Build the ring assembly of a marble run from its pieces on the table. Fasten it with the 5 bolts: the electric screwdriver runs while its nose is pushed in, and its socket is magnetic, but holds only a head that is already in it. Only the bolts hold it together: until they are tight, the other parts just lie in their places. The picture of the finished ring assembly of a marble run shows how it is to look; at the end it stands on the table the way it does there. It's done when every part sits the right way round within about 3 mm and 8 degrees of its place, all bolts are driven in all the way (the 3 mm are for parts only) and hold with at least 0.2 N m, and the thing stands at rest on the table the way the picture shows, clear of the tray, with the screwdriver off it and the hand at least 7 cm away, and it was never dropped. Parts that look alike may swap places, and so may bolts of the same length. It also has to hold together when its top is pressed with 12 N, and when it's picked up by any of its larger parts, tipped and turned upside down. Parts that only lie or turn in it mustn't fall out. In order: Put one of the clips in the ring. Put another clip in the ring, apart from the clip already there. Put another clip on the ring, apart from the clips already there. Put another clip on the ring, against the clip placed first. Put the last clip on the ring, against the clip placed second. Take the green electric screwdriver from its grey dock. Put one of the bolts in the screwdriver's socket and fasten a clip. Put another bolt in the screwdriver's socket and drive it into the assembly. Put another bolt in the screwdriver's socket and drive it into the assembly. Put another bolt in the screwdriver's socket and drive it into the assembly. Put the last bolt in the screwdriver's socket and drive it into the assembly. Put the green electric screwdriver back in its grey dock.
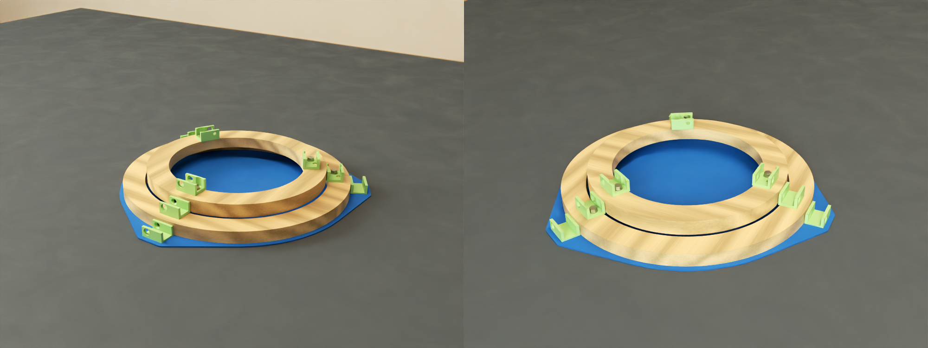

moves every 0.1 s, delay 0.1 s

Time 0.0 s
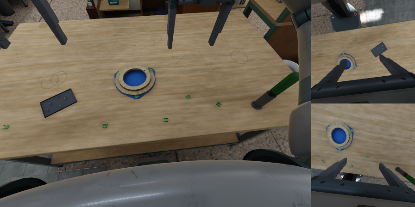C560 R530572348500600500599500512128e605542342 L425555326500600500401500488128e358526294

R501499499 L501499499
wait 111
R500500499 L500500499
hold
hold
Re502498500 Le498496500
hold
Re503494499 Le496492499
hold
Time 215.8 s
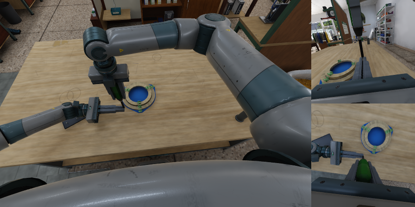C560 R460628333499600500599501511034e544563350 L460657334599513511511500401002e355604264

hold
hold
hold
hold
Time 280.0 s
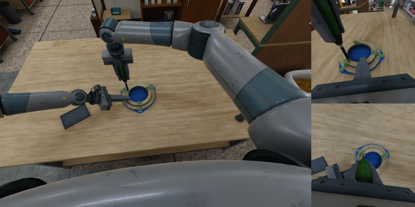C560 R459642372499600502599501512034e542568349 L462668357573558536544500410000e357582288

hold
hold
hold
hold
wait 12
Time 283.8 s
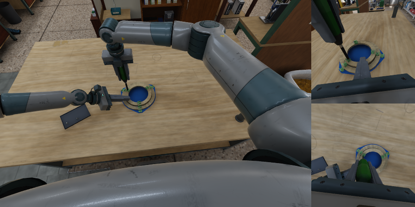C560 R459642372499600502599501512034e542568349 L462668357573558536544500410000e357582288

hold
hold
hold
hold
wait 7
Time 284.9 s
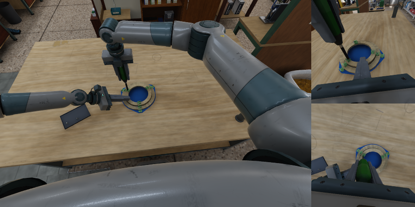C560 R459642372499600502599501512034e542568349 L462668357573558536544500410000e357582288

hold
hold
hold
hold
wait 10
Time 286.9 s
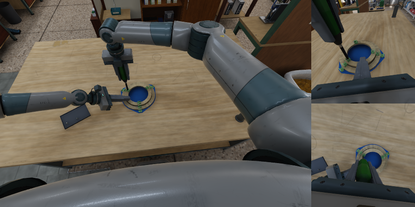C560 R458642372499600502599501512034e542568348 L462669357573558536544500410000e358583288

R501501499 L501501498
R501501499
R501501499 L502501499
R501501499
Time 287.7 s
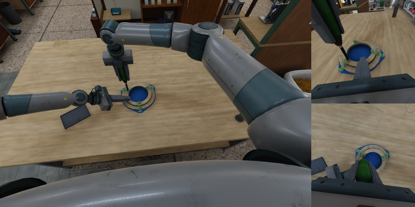C560 R458644373499600501599501512034e541569349 L462670358574557536544500410000e358584288

R500505499
R500503499
hold
R501503499
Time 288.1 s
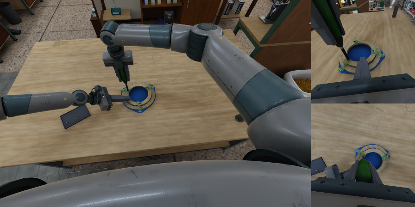C560 R458645373499600502599501512034e541570349 L462670358574557536544500410000e358584288

hold
hold
hold
R501502499
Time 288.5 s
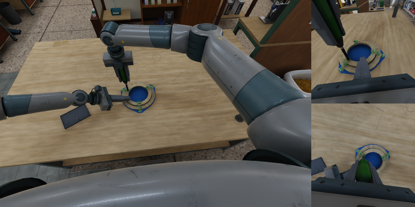C560 R458645373499600502599501512034e541570349 L462670358574557536544500410000e358585288

hold
hold
R501502499
hold
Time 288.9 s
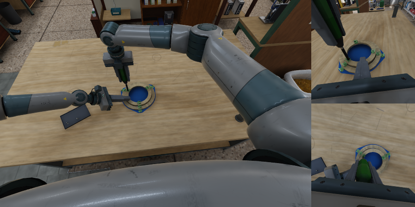C560 R458645372499600502599501512034e541570349 L462669358574557536544500410000e358584288

R501503499
hold
hold
hold
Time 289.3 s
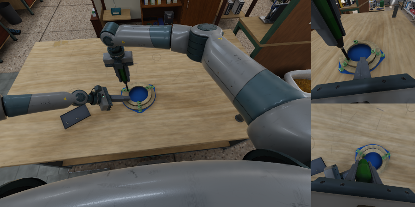C560 R458645372499600502599501512034e541570349 L462669358574557536544500410000e358585288

hold
hold
hold
hold
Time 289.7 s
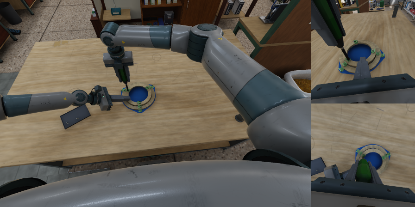C560 R458645372499600502599501512034e541570349 L462669358574557536544500410000e358584288

R501503500
hold
hold
hold
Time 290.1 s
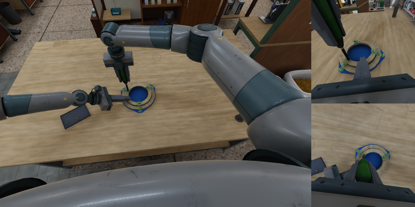C560 R458646373499600501599501512034e541570348 L462669358574557536544500410000e358584288

R501503499
hold
hold
R502503500
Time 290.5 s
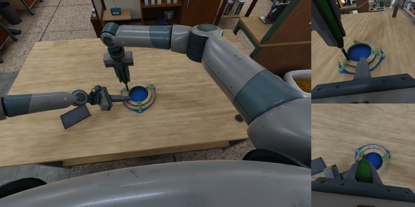C560 R458646373499600502599501512034e541571349 L462670358574557536544500410000e358584288

hold
hold
R502503499
hold
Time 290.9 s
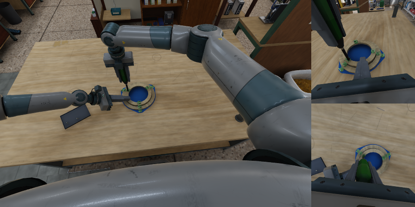C560 R458646373498600501599501512034e541571349 L462670358574557536544500410000e358584288

hold
hold
hold
hold
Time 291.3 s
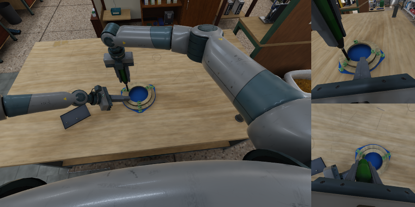C560 R458646373498600502599501512034e541571349 L462670358574557536544500410000e358584288

hold
hold
hold
hold
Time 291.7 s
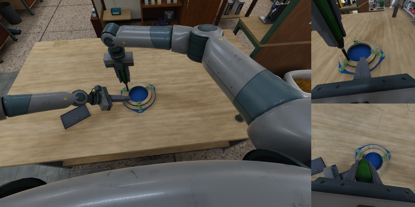C560 R458646372498600502599501512034e541571349 L462669358574557536544500410000e358584288

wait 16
R502501499
R502500499 L501501498
R501499499
R501497499
R501494499
R501490499
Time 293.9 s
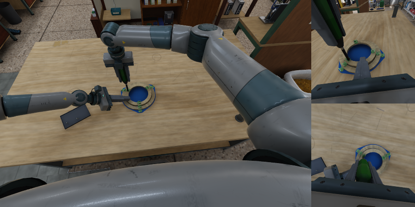C560 R458645372499600502599501512034e541570348 L462669358574557536544500410000e358584288

R502485499
R502479499
R502477499
R501479499
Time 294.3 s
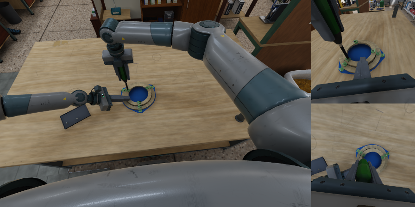C560 R459640372499600502599501512034e542567349 L462669357574557536544500410000e358584287

R501482500 L500499498
R501486500 L499496498
R501491499 L495490496
L491482494500500501514
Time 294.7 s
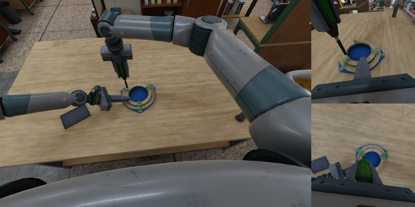C560 R459636372499600502599501512034e542565349 L461669357574558536544500410000e357583287

L484478489498499501511
L476477485496497501500
R501497499 L468482482490493501500
L461487479485490502500
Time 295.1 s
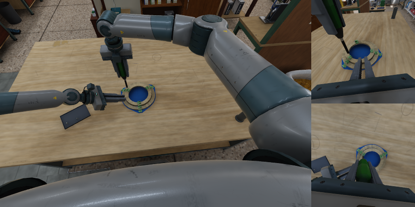C560 R459636372499600502599501512034e542564349 L452662352571561536549494413011e352574283

L459493478479486503500e488454496
R502498499 L458498477474482504500e493452501
R502498499 L458502477471478505500e498451506
L456504476469474506500e500453505
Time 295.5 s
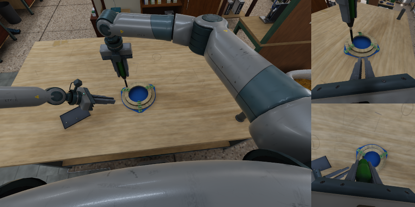C560 R459635372499600502599501512034e543564349 L439660346563571531563476426011e348557282

Re497503499 L453505475469472507500e496467495
L449506474470470509500e489486480
L447507474472468510500e484503469
L447505475473467510500e484512465
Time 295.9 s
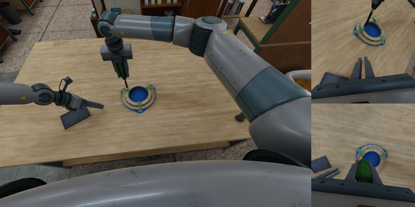C560 R459635372499600502599501512034e542565349 L423662338548585523585463462011e345549277

Re497498499 L448504476475466511500e486515466
L449505475477465511500e488518469
Re497495499 L448505474479464513500e491514473
L447506473481463514500
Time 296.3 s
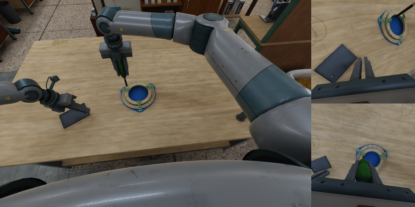C560 R459633372499600502599501512034e543563350 L405662330529595514595469508011e340552265

L448504474483463514500
L450506475485464514500
L455507477487467514500
L463509480490472513500
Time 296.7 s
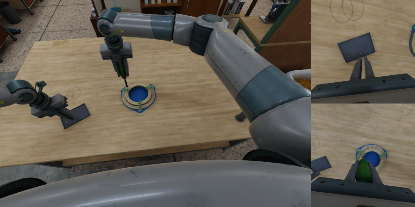C560 R459635372499600502599501512034e543564350 L389666322511599504586489550011e339555260

L472511485493478511500
L482512490496485507500
L489510494498492504500
L495508497499496502500
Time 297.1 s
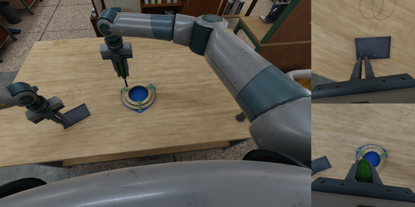C560 R459635372499600502599501512034e543564349 L381670318501600499574500567011e339556260

hold
L501502500
hold
hold
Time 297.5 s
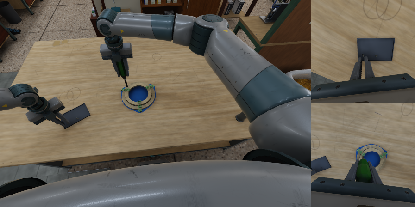C560 R459635372499600502599501512034e543564349 L380671318500600498573501568011e339556261

hold
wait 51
L501499499500500500508
R501496495 L500499499500504500500e501497505
R502494488 L500499500500509500500
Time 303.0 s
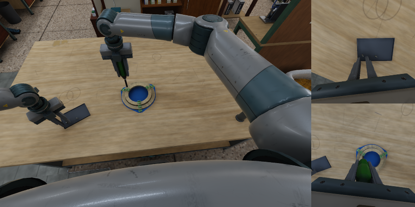C560 R459634372499600502599501512034e543564349 L380671318500600498574501567019e340556261

R502489475 L500498502501519500500
R504483460 L501498503501531500500
R505478447 L500499504501541500500e502504503
R507475440 L499500504501547500500
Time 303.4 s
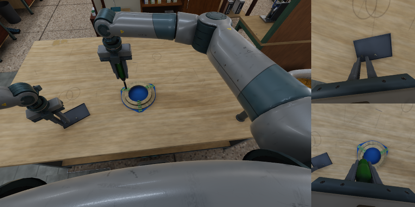C560 R460630359498600502599501512034e546563350 L380672320500600499593500536019e340556262

R509473437 L499501504501550500500
R509474435499500499500 L499501504501551500500
R508478442e497497500 L500500505501550500500
R506486453 L500499505501549501500
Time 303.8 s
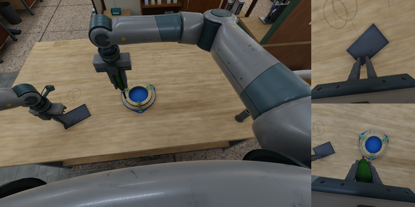C560 R462623339499600503599501512034e547561351 L379674321500600499598500480019e340558263

R505494468 L500499504501542501500
R503501482 L500499503500532500500e502497507
R502502491 L500500502500520500500
R501502496 L501503501
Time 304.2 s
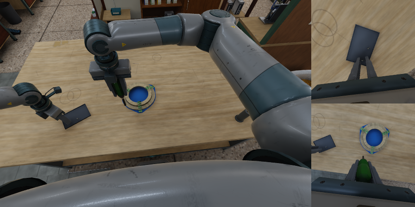C560 R463624334499600502599501512034e546562351 L379674322500600500585500448019e341557265

R501500498 L501505500
L502505499
L501504498
L501504498
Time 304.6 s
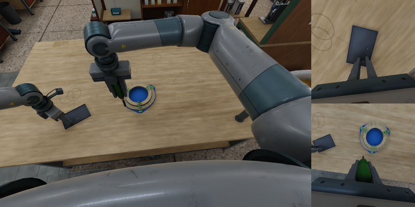C560 R463624333499600502599501512034e546562350 L379676323500600500584500445019e341558266

L501504498e500507500
L501503499
L501502499
L500500500500500500496
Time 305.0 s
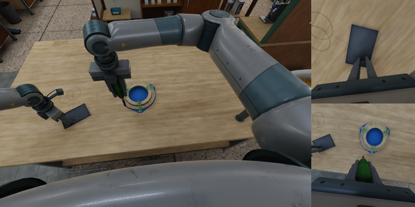C560 R463623333499600502599501512034e546561351 L379676322500600500584500445019e341558265

hold
L501500499500500500497
hold
L501499499500500500494
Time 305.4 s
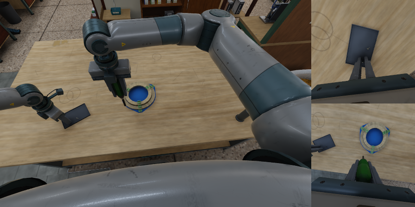C560 R463623333499600502599501512034e546561351 L379676323500600500584500445012e341558265

L501499499500500500494
L501499499500500500494
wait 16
L501497499
L501496500500502500500
L501493501500505500500
L501492502500510501500
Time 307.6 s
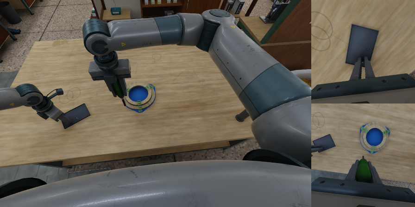C560 R463623333499600502599501512034e546561351 L379676323500600500583500445011e341558265

L502493503500516501500
L502495505500521501500
L502498505500522500500
L502501504500519500500
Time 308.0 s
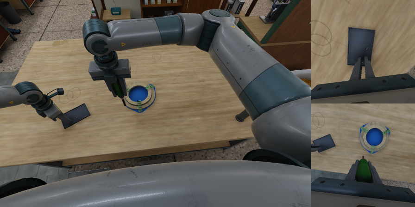C560 R463623333499600502599501512034e546561351 L379674324499600499572500430011e341557266

L502503502501513500500
L502504501501507500500
L501503500
hold
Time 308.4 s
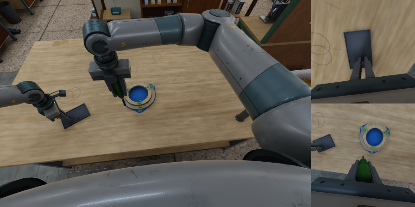C560 R463623333499600502599501512034e546561351 L380675325499600500561500420011e342558267

L501500499
L501499499500500500514
L501499499500500500508
hold
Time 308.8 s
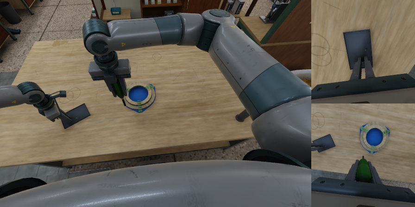C560 R463623333499600502599501512034e546561351 L379676325500600500560500420021e342558267

hold
hold
L501497499
L501494499
L502491499
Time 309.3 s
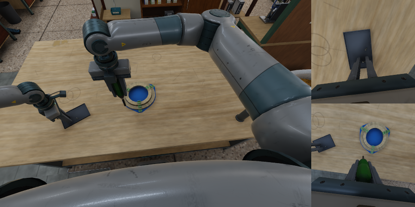C560 R463623333499600502599501512034e546561350 L379675325500600500560500420019e342558267

L502489499
L502490498500498500500
L501491498500493500494
L501493497500484500500
